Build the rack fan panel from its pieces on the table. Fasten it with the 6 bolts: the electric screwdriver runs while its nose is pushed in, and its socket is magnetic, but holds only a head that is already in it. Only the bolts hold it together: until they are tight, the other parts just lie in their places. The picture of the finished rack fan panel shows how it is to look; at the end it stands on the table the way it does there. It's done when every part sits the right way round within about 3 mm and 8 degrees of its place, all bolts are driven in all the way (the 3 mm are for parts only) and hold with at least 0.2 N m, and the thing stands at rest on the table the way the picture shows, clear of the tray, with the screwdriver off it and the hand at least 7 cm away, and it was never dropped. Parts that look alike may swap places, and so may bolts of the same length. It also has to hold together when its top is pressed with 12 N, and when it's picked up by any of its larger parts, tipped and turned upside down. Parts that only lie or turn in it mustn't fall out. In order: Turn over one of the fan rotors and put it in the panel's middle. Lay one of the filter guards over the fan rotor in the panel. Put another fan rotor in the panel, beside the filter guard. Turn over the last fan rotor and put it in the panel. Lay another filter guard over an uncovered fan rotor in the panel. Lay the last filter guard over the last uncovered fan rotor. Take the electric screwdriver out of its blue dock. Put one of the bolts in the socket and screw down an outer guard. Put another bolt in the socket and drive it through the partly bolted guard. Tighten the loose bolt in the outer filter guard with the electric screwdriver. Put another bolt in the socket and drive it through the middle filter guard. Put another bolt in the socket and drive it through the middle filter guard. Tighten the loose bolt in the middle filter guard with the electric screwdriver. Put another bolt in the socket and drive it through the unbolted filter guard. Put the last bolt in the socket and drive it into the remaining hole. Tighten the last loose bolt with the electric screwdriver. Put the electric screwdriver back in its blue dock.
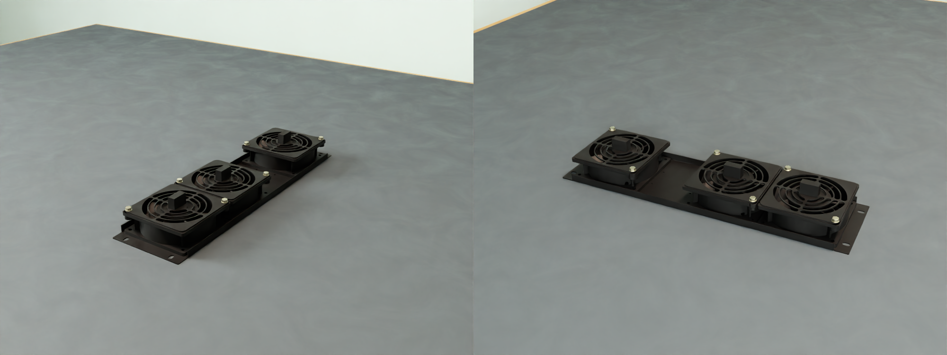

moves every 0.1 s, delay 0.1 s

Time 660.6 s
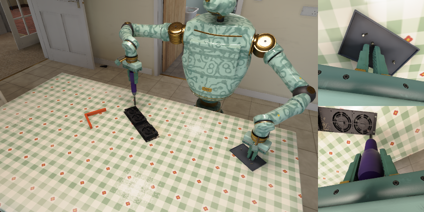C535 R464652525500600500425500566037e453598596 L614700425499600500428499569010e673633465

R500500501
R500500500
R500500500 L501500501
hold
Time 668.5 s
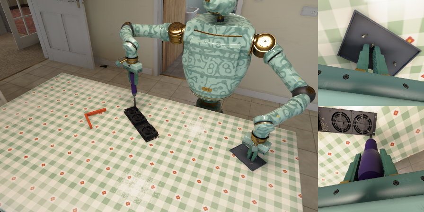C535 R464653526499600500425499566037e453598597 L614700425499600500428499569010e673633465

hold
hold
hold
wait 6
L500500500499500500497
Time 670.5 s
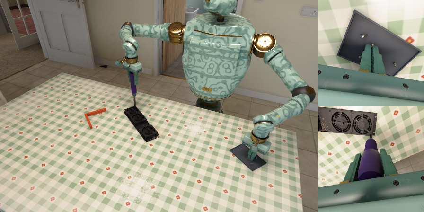C535 R463653526499600500425500566037e453598597 L614701425500600500428500569003e673633465

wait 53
R500500500
R500501500
R500502500
R500503501
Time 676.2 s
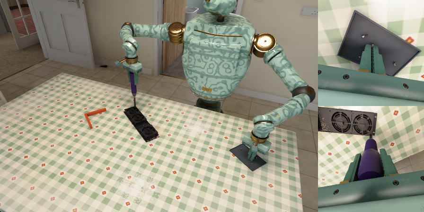C535 R464653526499600500425499566037e453598596 L614700425500600500428500569003e673633465

R500503501
hold
hold
hold
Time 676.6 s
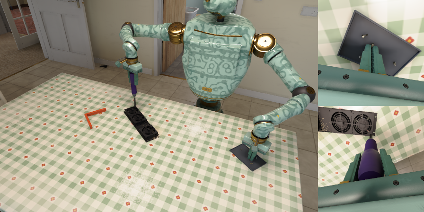C535 R464654526499600500425499566037e453598597 L614701425500600500428500569003e673633465

hold
hold
hold
hold
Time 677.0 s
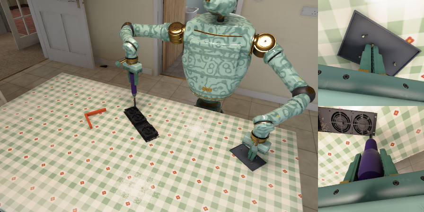C535 R464654526499600500425499566037e453598597 L614700425500600500428500569003e673633465

hold
hold
hold
hold
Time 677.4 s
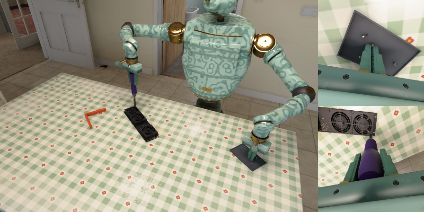C535 R464654526499600500425499566037e453598597 L614700425500600500428500569003e673633465

hold
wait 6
R500500501
R500499500
R500498500
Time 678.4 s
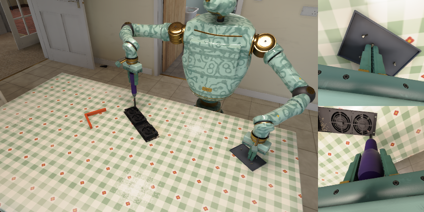C535 R464654526499600500425499566037e453598596 L614700425500600500428500569003e673633465

hold
hold
hold
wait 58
R500499501500500500500 L501499501500500500490
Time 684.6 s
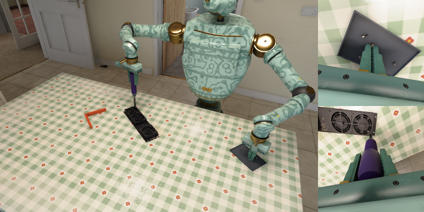C535 R464653526499600500425499566037e453598596 L614700425500600500428500569003e673633465

R498499503499500499500 L501494501
R496500505497500497500 L500486501
R491500509495500494500 L498476501500497500500
R487500513493500491500 L497470501500492500500
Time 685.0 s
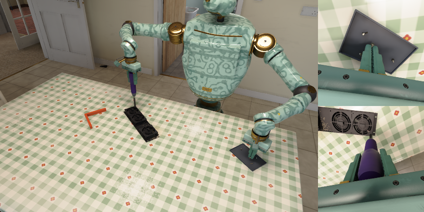C535 R461654528507600494425509566037e455595602 L613693425499600499426500567002e674631464

R484502515491500489500 L494479503501484500500
R483503517490500489500 L491491505502477500500
R482504516491500489500 L487498506502470500500
R482505516491500489500 L485500507502465500500
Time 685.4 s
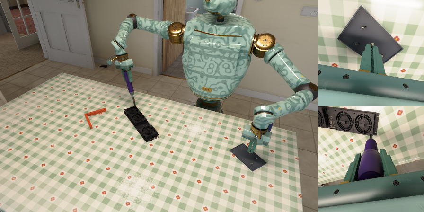C535 R453656535526594478429534562037e460588613 L609689427499600501406499534002e672629462

R483506516491500490500 L485500508502462500500
R484506515493500493500 L484500509502461500500
R489504511495500496500 L484500509503461500500
R493502506496500496500 L485500508503461499500
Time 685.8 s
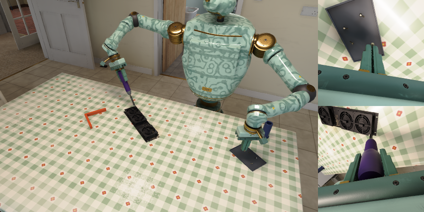C535 R447659540535588468434547558037e463587616 L603689431498600504401499483002e668629460

R496498504 L485500508504461499500
R498494503499500499500 L484500508505461499500
R500484502 L484499508506461498500
R503475499499499500500 L484499509506461498500
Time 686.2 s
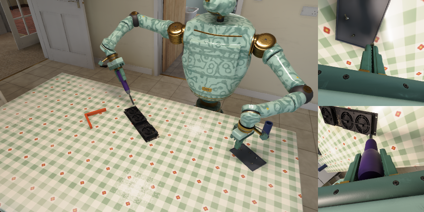C535 R446656541537587466435550557037e463586617 L596689435497600509428505431002e663629457

R515477487498495501500 L484499509506461498500
R528483474496491501500 L484500509507461498500
R536489467496488502500 L484500509508462497500
R539491465496487502500 L484499508508462496500e489502497
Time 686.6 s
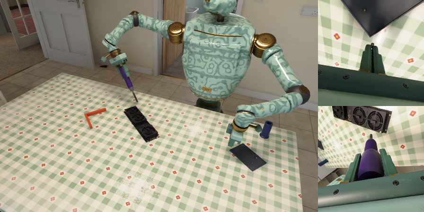C535 R458649529539587468426550545037e462587615 L587689439493598518485517403002e659628456

R540492465495487502500 L485498509509462495500
R540493465495487502500 L485499510510463494500
R539493466495487503500 L484499509511463494500
R540493465495487503500 L483499509512463493500
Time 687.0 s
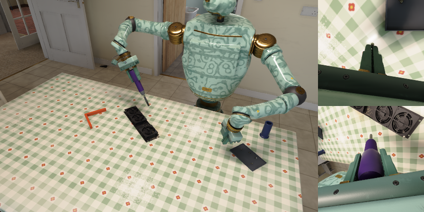C535 R473647516541586470417549528037e456594604 L580689443490596526535528411002e654628454

R540492464495487502500 L484498510513464493500
R540492464495487502500e489518456 L484498510514464493500
R540492465495487502500 L484498509514464491500
R540492466495487502500 L484498510515465490500
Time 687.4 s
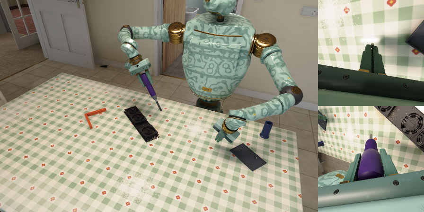C535 R493643498543586473411546505037e451602584 L572688447483590540583535456002e649627453

R539493465495488502500 L484499510516466489500
R538493465495488502500 L484499509517467488500
R539492465495487503500 L484498509518468486500
R538493467496488503500e509504447 L484497510518471486500
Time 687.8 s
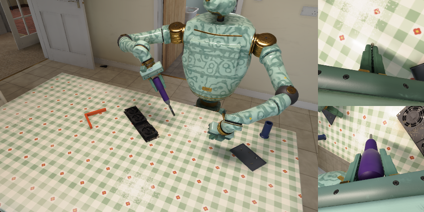C535 R510641482544587476410542486037e452608560 L565688450477582553597521509002e643627452

R524495479497492501500 L490498506512482491500
R509497493
hold
L500499501500500500500
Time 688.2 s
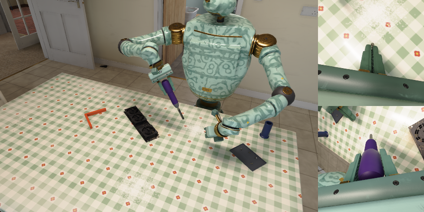C535 R514640478545586477411541480037e454609552 L563688451476579556597515521002e640627452

hold
L501500500
hold
hold
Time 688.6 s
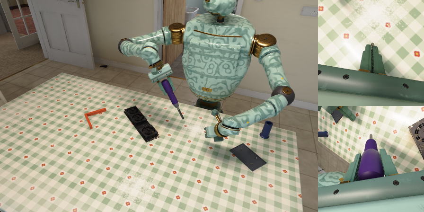C535 R514640478545586477411541481037e454609552 L563688451476579557597514521002e640627452

hold
hold
L500499501500499500500
R511497490498496500500 L495498504506491495500
R527495476497491502500 L489498507514480489500
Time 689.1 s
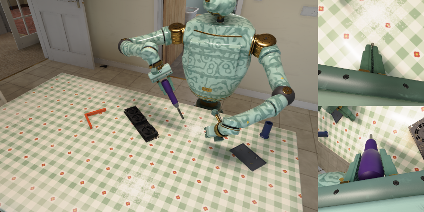C535 R518640475545586477412540476037e455609549 L561687452475576559595508531002e640627452

R531497472497491503500 L486498507517475487500
R527502478497493501500 L487498507516476488500
R517505489497496500500 L488497507514480490500
R510506496 L489497507511484492500
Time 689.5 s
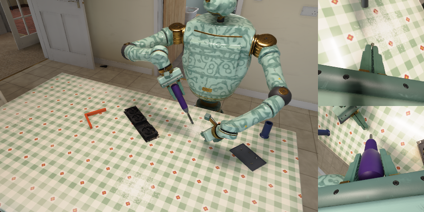C535 R527641467545587479413537467037e461610536 L556687454467568566580484557002e636628452

R505504499 L490496508507489495500
L488493511504494497500
L489492510502497499500
L493492506
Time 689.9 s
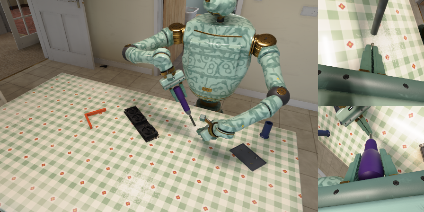C535 R528643467545587478413537467037e462611535 L551685458463565567572475565002e635628452

L497495503
hold
L500499500
hold
hold
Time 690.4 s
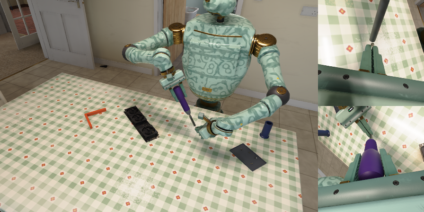C535 R528643467545587478413537467037e462611535 L550684458463565567572475565002e635627452

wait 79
L499498500
L498496499
L498495498
L499494498
L499495500
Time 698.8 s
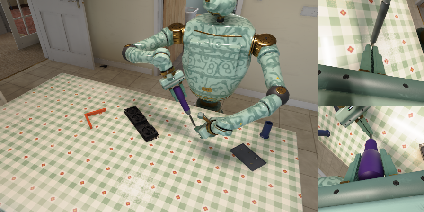C535 R528643467545587478413537467037e462611535 L550682457463565566572475565002e634626452

hold
hold
L500499501
L500498501
L499497501
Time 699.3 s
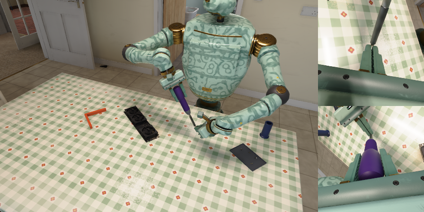C535 R528643467545587478413537467037e462611535 L549681458463565567572475565002e634626452

L499498499
hold
L501498501
L501498503
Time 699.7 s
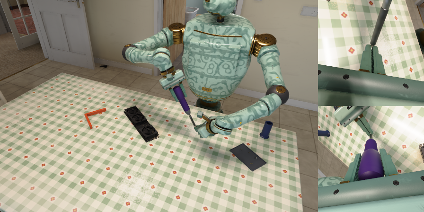C535 R528643467545586478413537467037e462611535 L549681457463565567572475564002e634626451

L500499502
L498499500
L499498499
L501497500
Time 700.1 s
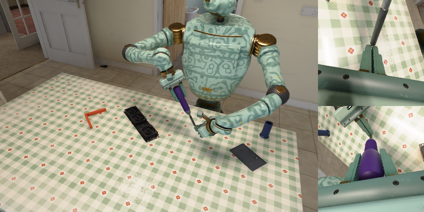C535 R528642467545587478413537467037e462611535 L549681458463565567572475564002e633626451

L501498502
L499499503
L499499501
R501500500501501500500 L499498500
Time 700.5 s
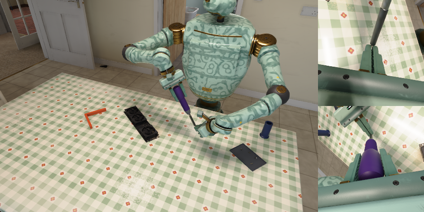C535 R528642467545587479413537467037e462611535 L549681458463565566572475565002e633626451

R501500500504507498500
R501500501507513497500 L500497500
R501500501508516496500
R501499501508516496500
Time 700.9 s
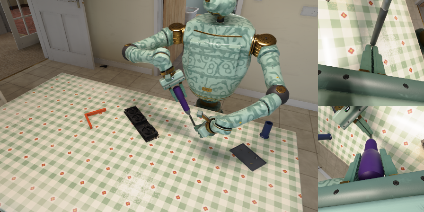C535 R528643467545587478411543485037e462610535 L549681458463565566572475565001e633626451

R501499501509516496500
R501500501509516496500
R501499501508515496500
R501499501508515496500
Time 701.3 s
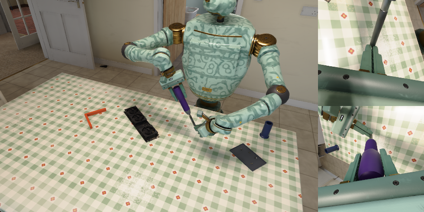C535 R528643467545587479413548509037e461608536 L549680458463565566572475564002e633626451

R501499501509515496500
R501499500509516496500
R501499501508516496500
R500499501508515496500
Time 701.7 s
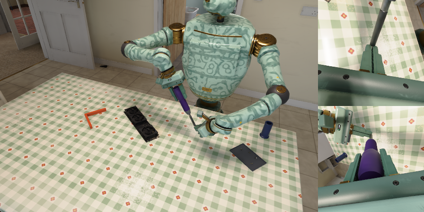C535 R528643467545587479421549536037e461606535 L549680458463565566572475565001e633626451

R500499501508515496500 L500499501
R500499501508516496500
R501499501508516496500
R501499500508515496500
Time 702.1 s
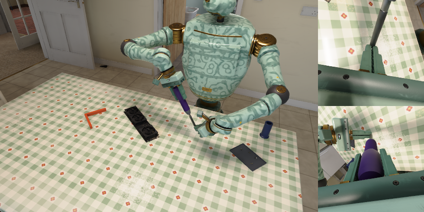C535 R528643468545587479437547562037e460604536 L549680458463565566572475565001e633626451

R501499500508515496500
R501499501507513496500
R500499501501501499500
R501498501495491502500
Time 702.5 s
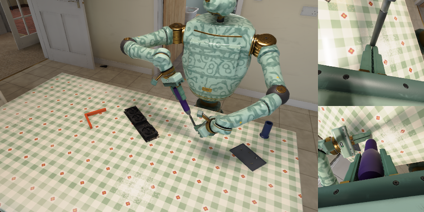C535 R528643468545587479449544574037e460603536 L549680458463565566572475565002e633626451

R501498501496492502500
hold
hold
hold
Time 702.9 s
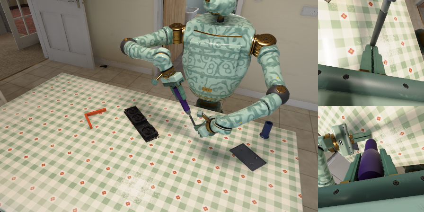C535 R529643468545587479443545568037e460603535 L549680458463565567572475565002e633626451

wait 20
R500499501500499499500
hold
hold
hold
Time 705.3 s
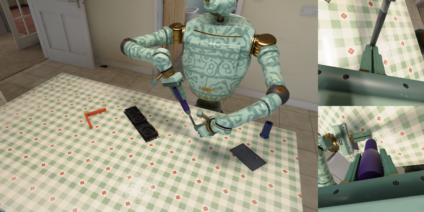C535 R528643468545587479443546568037e460603536 L549680458463565567572475565002e633626451

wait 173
L500500501500500500515
L500500501500500500513
hold
hold
hold
